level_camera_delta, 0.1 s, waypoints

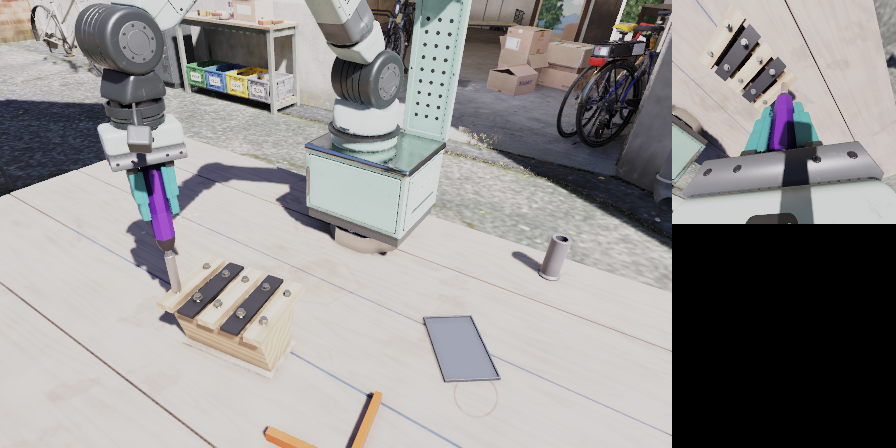R -248 312 534, 0 100 -1, -84 0 -55, 28. Camera 596, 1 53 85, 100 -2 0

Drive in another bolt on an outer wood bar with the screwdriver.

R500504500501500501490
